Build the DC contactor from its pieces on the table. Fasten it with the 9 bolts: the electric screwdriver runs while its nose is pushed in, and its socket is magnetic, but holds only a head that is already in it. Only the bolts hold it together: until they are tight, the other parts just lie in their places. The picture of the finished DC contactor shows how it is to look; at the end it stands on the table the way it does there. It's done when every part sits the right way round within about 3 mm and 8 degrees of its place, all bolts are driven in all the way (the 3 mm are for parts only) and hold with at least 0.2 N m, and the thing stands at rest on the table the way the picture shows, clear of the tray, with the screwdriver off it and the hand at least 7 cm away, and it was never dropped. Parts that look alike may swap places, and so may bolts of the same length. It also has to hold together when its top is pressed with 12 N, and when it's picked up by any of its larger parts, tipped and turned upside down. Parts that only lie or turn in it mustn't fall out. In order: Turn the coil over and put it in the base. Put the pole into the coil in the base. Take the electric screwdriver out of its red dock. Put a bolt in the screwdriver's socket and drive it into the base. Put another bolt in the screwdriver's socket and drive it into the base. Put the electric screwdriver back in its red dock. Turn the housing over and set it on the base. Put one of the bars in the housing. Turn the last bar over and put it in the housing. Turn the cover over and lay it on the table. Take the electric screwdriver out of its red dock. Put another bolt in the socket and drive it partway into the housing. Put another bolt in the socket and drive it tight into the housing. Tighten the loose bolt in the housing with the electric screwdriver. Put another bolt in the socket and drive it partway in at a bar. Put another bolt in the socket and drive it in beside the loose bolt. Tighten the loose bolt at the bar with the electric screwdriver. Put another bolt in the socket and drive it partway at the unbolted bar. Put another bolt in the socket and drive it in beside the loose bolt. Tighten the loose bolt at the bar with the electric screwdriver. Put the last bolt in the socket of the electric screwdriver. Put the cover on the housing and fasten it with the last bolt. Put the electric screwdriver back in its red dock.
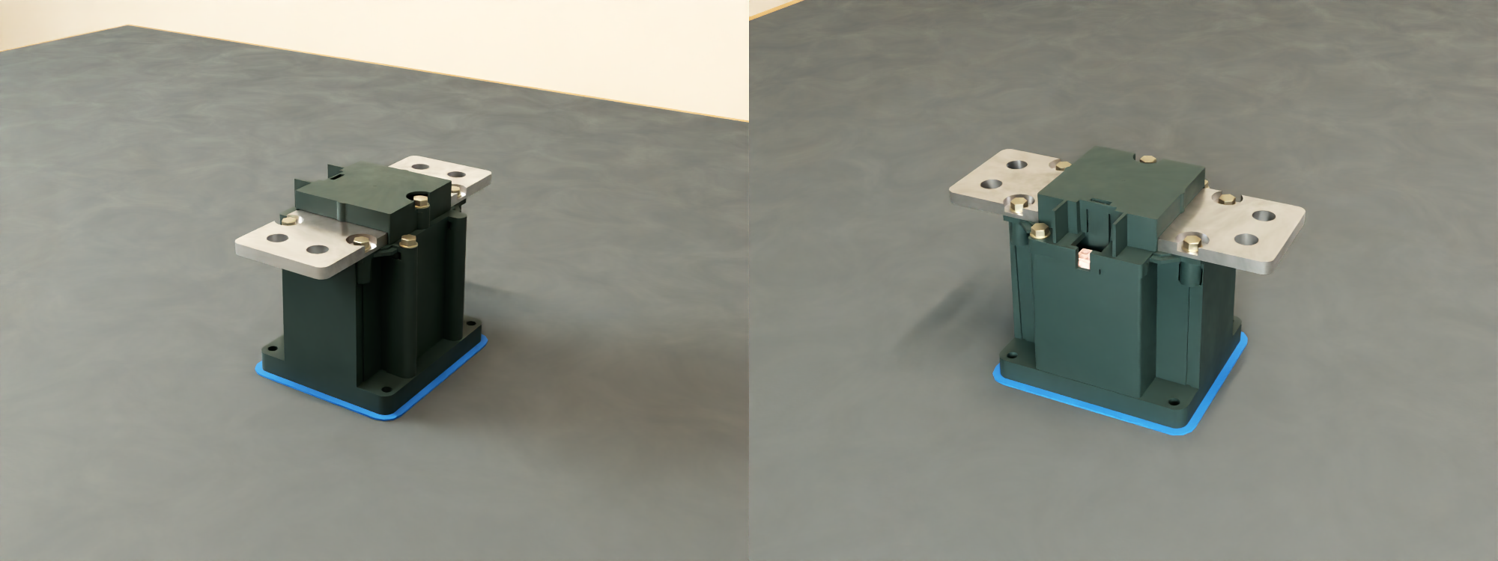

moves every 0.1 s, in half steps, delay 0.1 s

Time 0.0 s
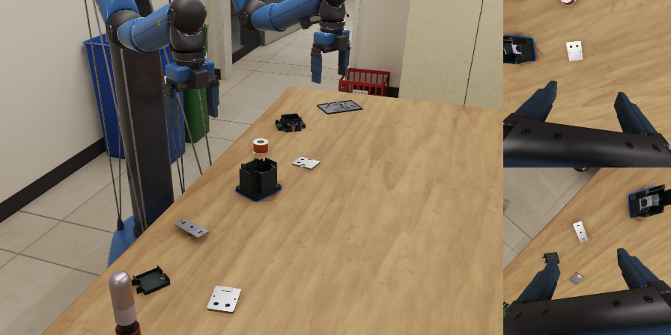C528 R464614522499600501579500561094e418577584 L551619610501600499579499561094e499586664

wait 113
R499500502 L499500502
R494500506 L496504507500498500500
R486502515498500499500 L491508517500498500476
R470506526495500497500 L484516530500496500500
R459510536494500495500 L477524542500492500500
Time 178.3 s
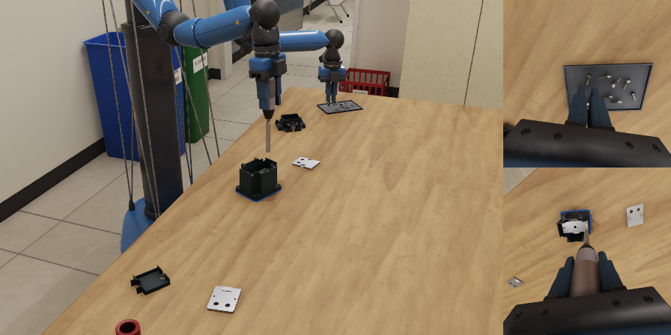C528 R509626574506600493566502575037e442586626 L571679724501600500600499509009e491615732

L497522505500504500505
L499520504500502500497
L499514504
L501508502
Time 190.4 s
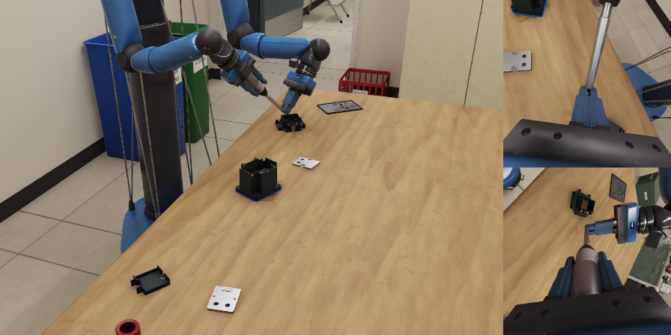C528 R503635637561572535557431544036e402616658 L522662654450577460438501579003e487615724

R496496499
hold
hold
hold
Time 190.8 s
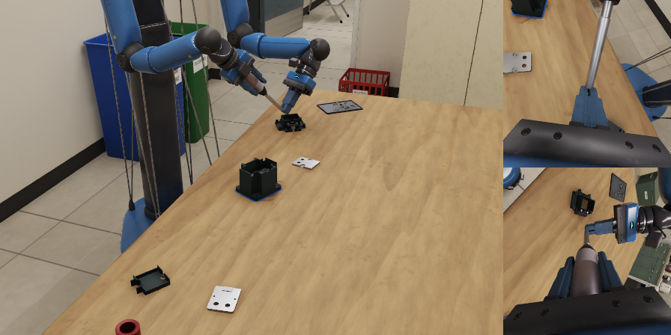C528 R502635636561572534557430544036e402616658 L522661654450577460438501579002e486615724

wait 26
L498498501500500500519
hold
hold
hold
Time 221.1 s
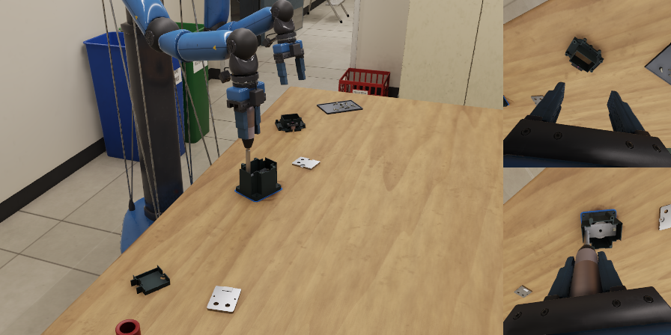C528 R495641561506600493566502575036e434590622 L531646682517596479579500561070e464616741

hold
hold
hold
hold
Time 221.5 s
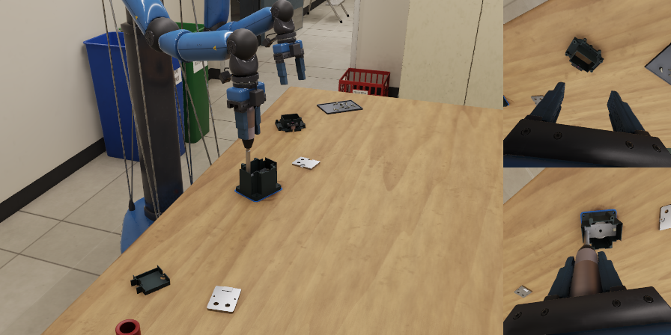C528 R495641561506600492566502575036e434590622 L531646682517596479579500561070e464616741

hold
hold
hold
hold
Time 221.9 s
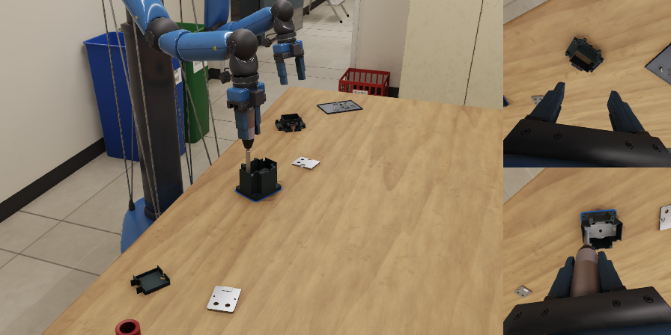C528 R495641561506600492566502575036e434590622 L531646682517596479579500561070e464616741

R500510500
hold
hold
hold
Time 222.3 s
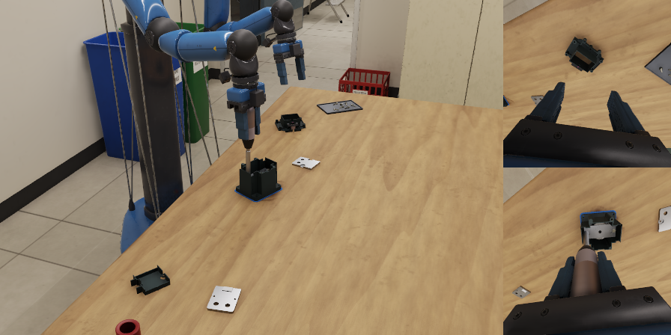C528 R495642562506600493566501575035e434590621 L531646682517596479579500561070e464616741

hold
R499508498498500501500
R499506498
R499502498
R499494498
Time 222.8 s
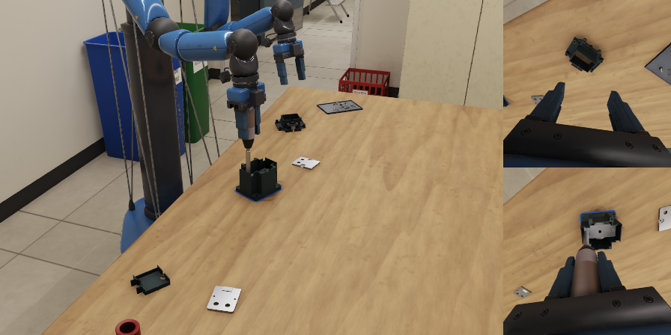C528 R495641562506600493566501575035e434590622 L531646682517596479579500561070e464616741

R500486500
R498470501
R498450501
R499444502
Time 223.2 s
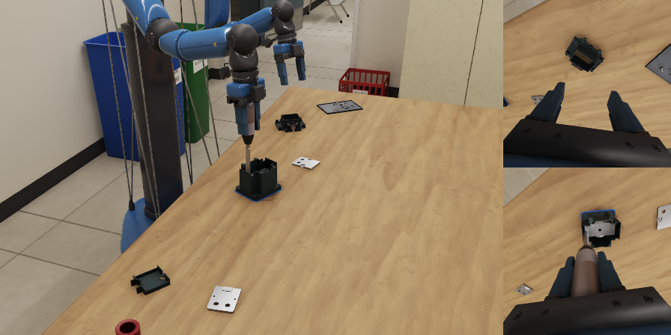C528 R494635561506600492566502575035e434590622 L532646682517596479579500561070e464616741

R499450504
R501462504
R500474500
R499484498
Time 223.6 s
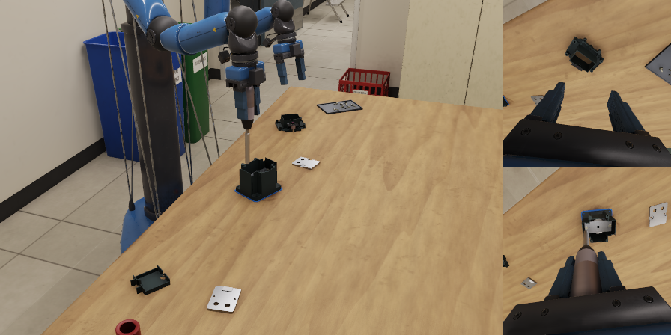C528 R494627562506600492566502575035e435589621 L532646682517596479579500561070e464616741

hold
hold
hold
hold
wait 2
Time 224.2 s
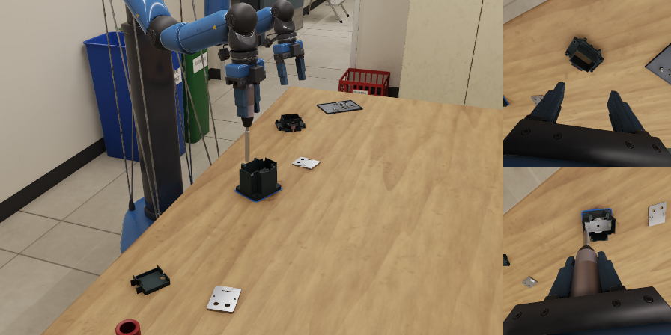C528 R495627562506600492566502575035e435588621 L532646682517596479579500561070e464616741

hold
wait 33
R493496498500502500500
R483494493500504500500
R467494487500506500500
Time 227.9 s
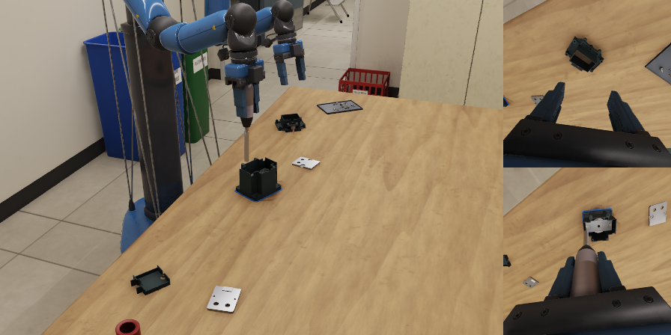C528 R493626561505600492567502574035e435589621 L532646682517596479579500561070e464616741

R450492482500510500500
R432490475499516498500
R415488468499520498500
R405486462498520501500
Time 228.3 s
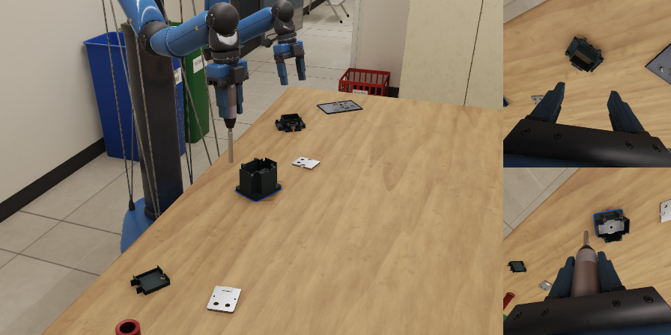C528 R478625555506599491575501566035e427593619 L532646682517596479579500561070e464616741

R402484461498522501500
R400486462498522501500
R402488461498522501500
R403488463500522500500
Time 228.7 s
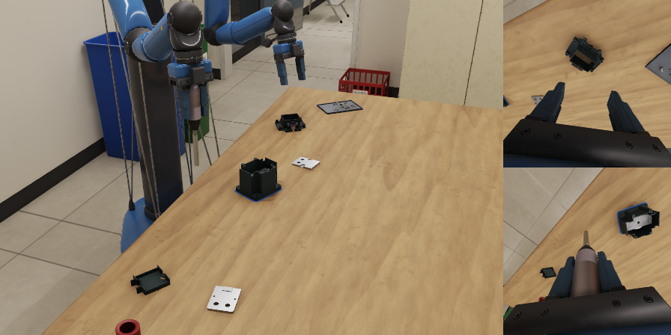C528 R456622547504599489585502552035e417596617 L532646682517596479579500561070e464616741

R403486463499522498500
R405484462498522499500
R407484462498522501500
R406484460498522501500
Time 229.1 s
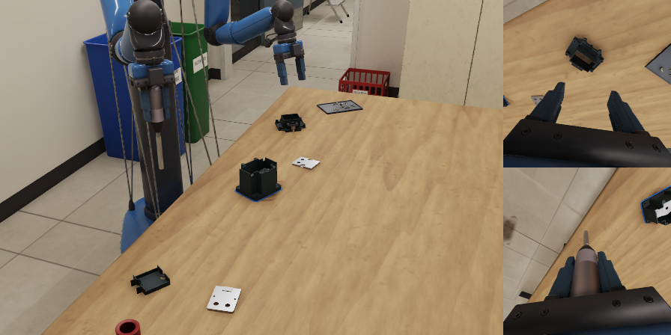C528 R435619538503599488593502537035e408597613 L532646682517596479579500561070e464616741

R405486458498522501500
R404486460498522501500
R405488462498522501500
R404486460498522501500
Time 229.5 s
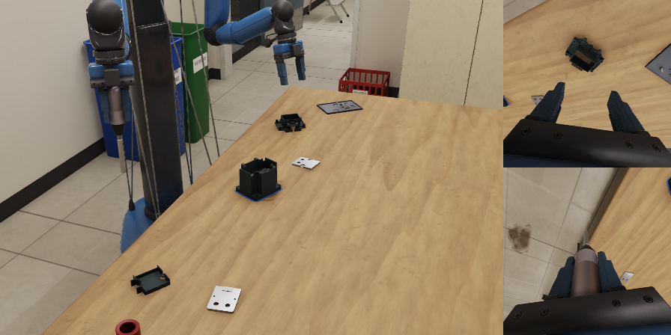C528 R414617529501599486598502521035e399594608 L532646682517596479579500561070e464616741

R404482458498522501500
R404482460498522501500
R407484462498522501500
R416486465498520501500
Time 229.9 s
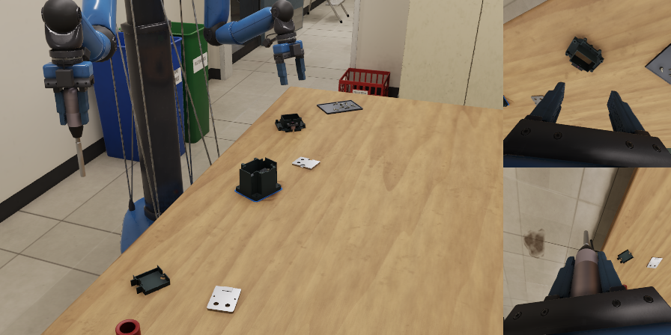C528 R393614520499599486600502504035e390589602 L532646682517596479579500561070e464616741

R428488470498516501500
R445490477498512501500
R462490485498508501500
R479492492498504501500
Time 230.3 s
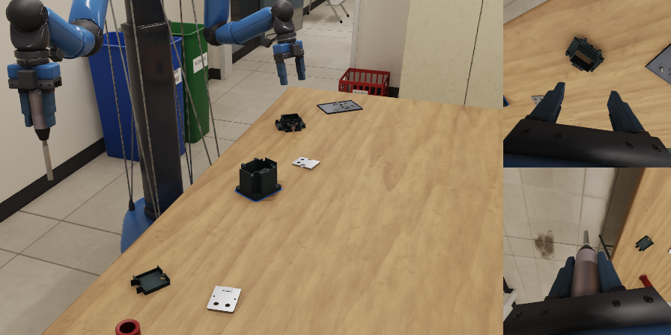C528 R380613515497599485600502494035e385585598 L531646682517596479579499561070e464616741

R491496499
hold
hold
hold
R501496502
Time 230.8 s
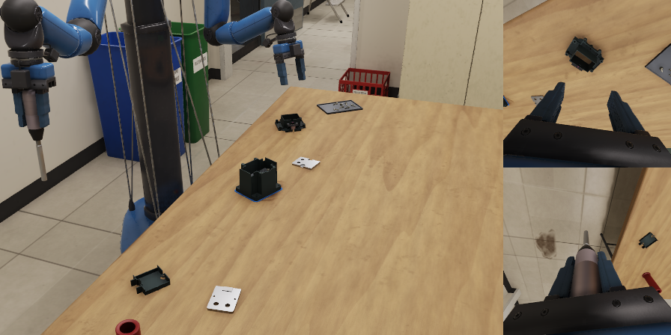C528 R378613514497599484600502493035e384585598 L532646682517596479579500561070e464616741

B501496502
B504490507
B507482512
B509474517
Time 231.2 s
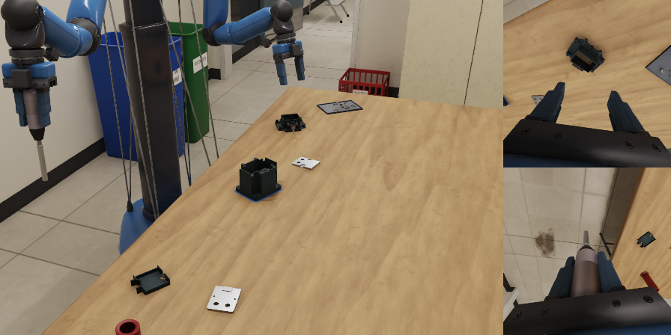C528 R381612511497599484600502495035e384585593 L530646681517596479578500563070e461616738

B512466522
B515460526
B517454530
B519450533
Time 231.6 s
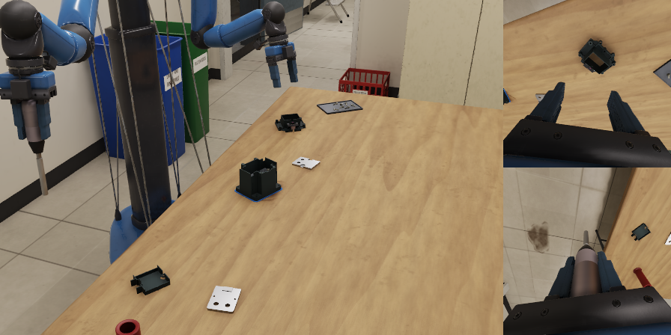C528 R387612492499599484600502503035e384585575 L523646674519596481572500569070e450616726

B521446536
B523442539
B524438541
B524437542
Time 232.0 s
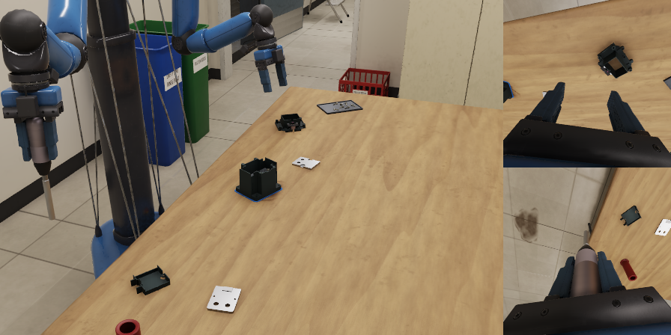C528 R399612469500599484599502514035e387585555 L515646664521596483565500576070e439616711

B524436543
B525436543
B525437541
B523440540
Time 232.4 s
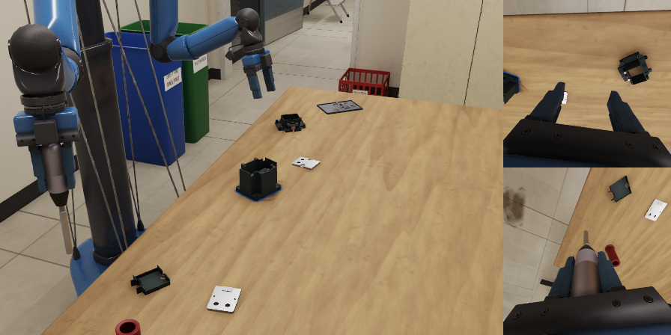C528 R418613438503599484596502528035e395585519 L505645648523596486553499585070e421616681

B522443539
B520446536
B518451532
B516457528
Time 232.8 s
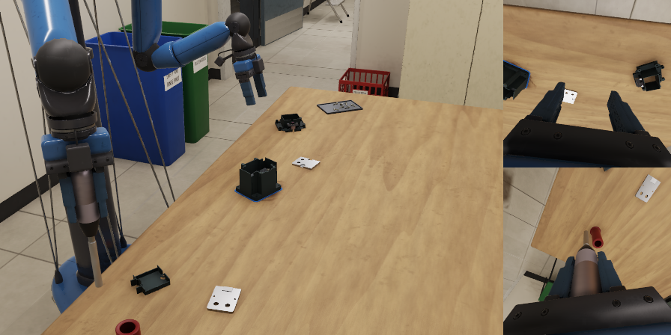C528 R437613417504599485592502539035e405585495 L499646636524596489543499590070e412616659

B514463525
B511469520
B508477515
B506484510
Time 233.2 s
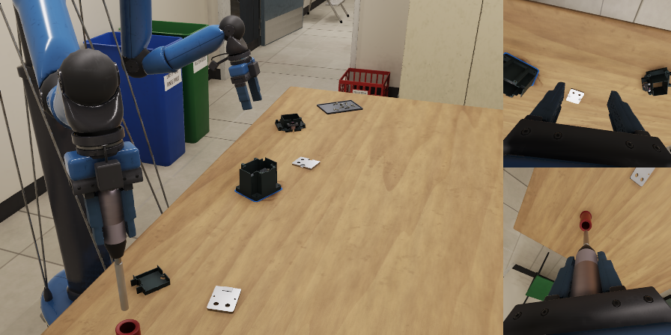C528 R448613406505599485590502544035e411585482 L496646628525596491537499593070e408616646

B503492506
hold
hold
hold
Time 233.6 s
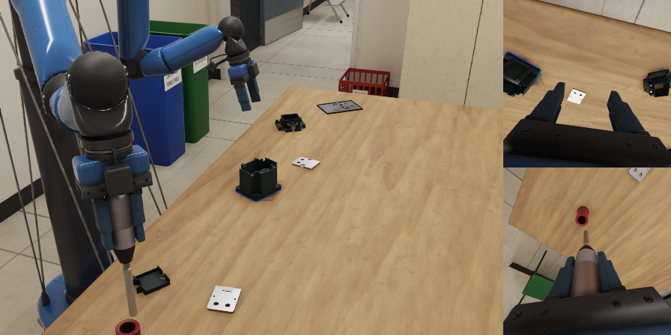C528 R450612405505599485589502545035e412585480 L496646628525596491536499593070e408616644

hold
hold
hold
hold
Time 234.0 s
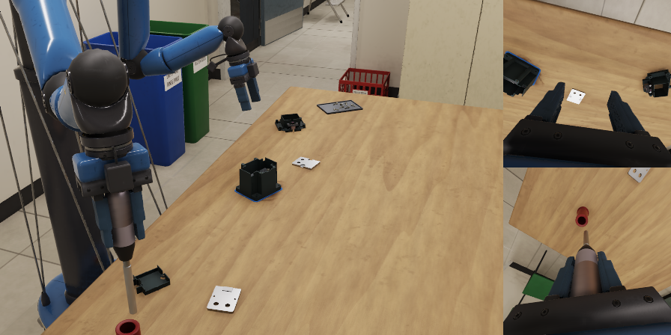C528 R450613405505599485589502545035e412585480 L496646628525596491536499593070e408616644

hold
hold
hold
hold
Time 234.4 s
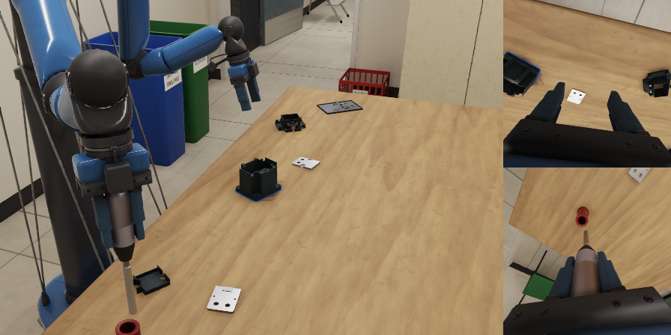C528 R450612406505599485589502545035e412585480 L496646628525596491536500593070e408616644

hold
hold
hold
hold
hold
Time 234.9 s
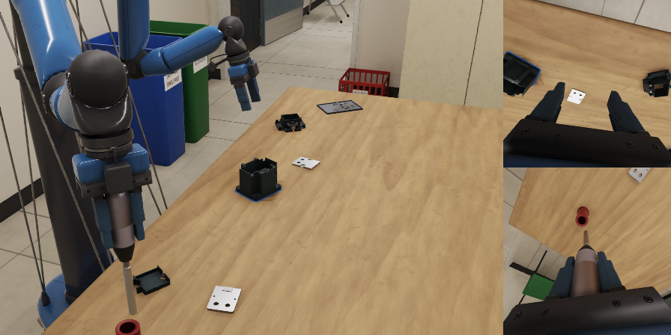C528 R450613405505599485589502545035e412585480 L496646628525596491536499593070e408616644

hold
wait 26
R499498502
R497502503502500499500
R495508504502500501500
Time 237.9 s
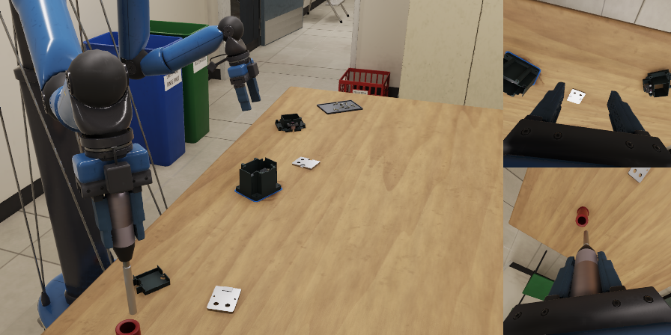C528 R450613406505599485589502545035e412585480 L496646628525596491536500593070e408616644

R491516505505500503500
R490524507507500502500
R487534506507500502500
R489544505504500501500
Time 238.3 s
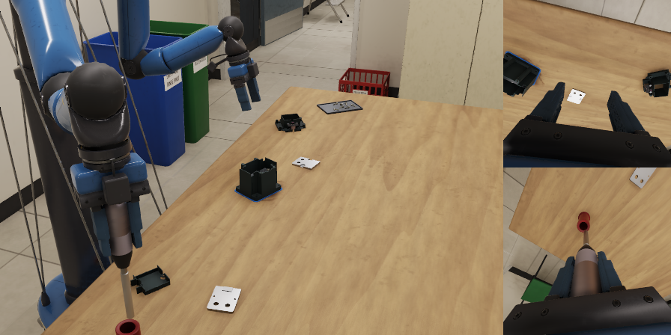C528 R448619407504599490589501545035e411586480 L496646628525596491536500593070e408616644

R492550502504502501500
R496554501
R499556502500500500500
R501558504
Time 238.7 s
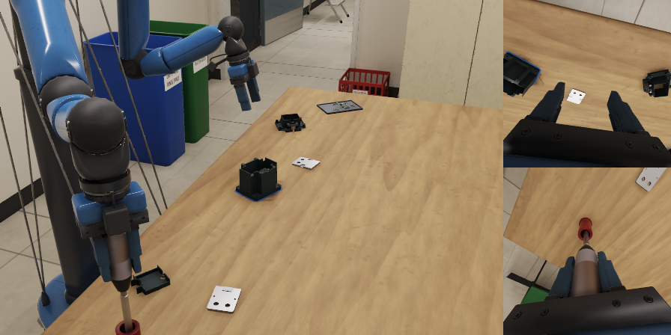C528 R447632407503600492589501545035e410588482 L496646628525596491536500593070e408616644

R501558502
R500554500
R498542499
R498530499
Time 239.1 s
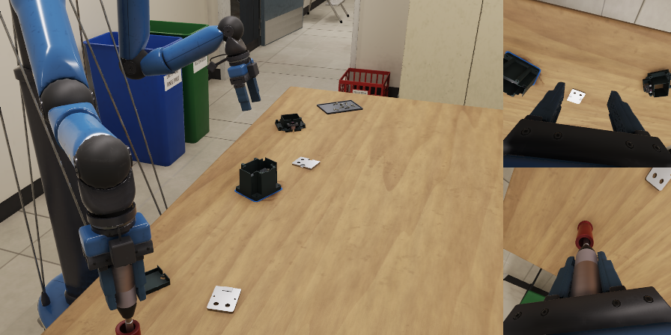C528 R447644407503600492589501545035e409589483 L496646628525596491536500593070e408616644

R498518501
R498510501
hold
hold
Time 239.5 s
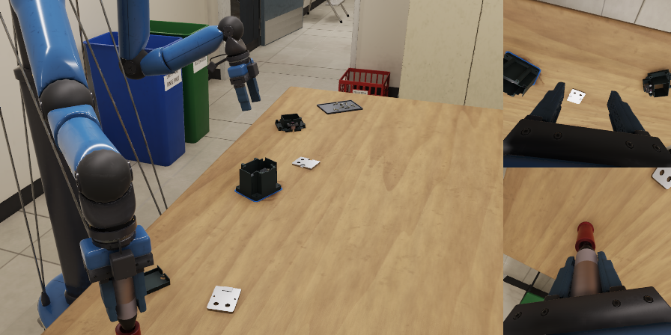C528 R447648407503600492589501545035e409589483 L496646628525596491536500593070e408616644

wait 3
R501500502
R501504502
R501506502
R500506500
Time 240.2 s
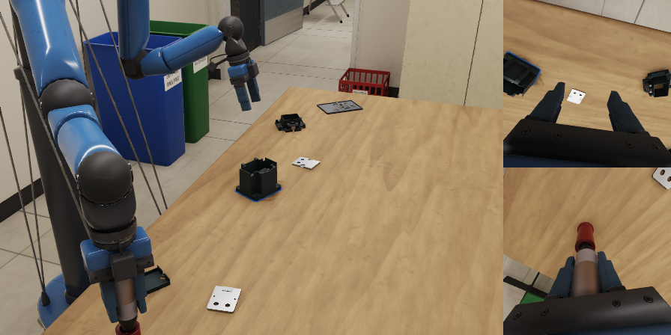C528 R447648407503600492589501545035e409589483 L496646628525596491536500593070e408616644

R500508500
R500508500
R500506500
R502504499
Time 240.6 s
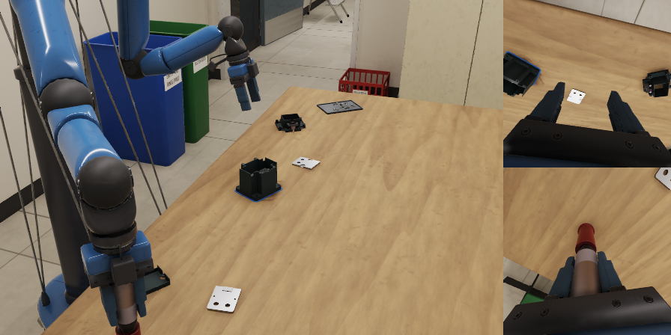C528 R446650407503600492589501545035e409589483 L496646628525596491536500593070e408616644

hold
R502498499
hold
hold
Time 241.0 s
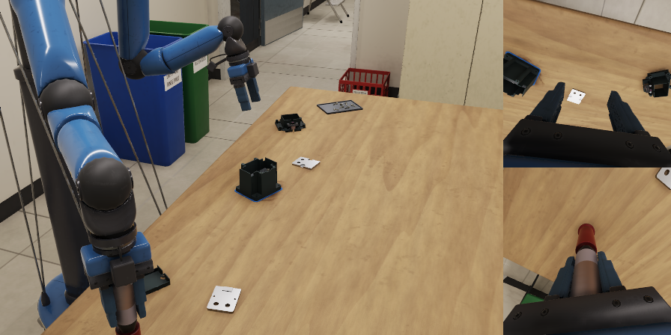C528 R446651407503600492589501545035e409590483 L496646628525596491536500593070e408616644

hold
hold
hold
hold
R504500499499500498531
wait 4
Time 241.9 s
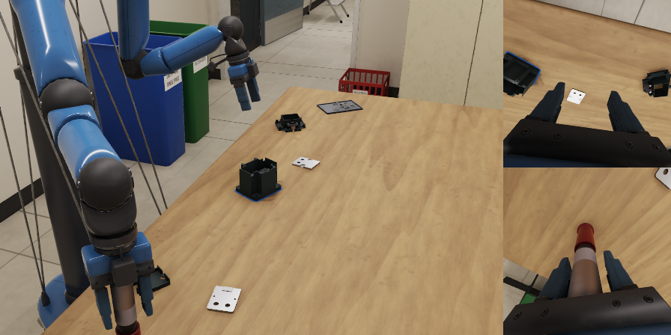C528 R447651407503600492589501545061e409589483 L496646628525596491536500593070e408616644

hold
R498494501
R499486502
R499474504
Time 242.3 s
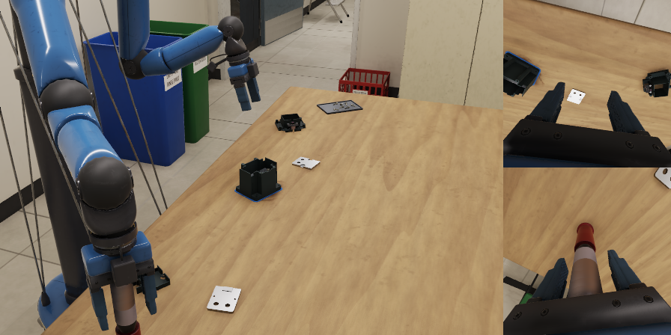C528 R447649407504600492589500545066e409590483 L496646628525596491536500593070e408616644

R497456505
R498440507
R498428507
R498424507
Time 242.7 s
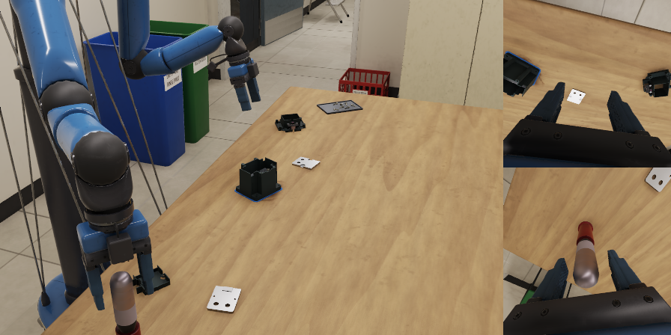C528 R446637408504600492589500545066e409590484 L496646628525596491536500593070e408616644

R497432505
R497446503
R499464502
R499478502
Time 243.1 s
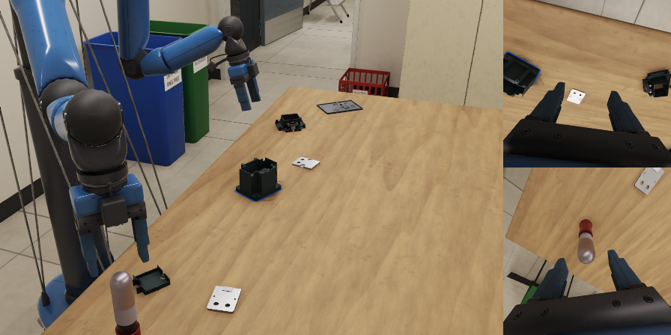C528 R446625409504600492589500545066e409589483 L496646628525596491536500593070e408616644

R500490500
hold
hold
hold
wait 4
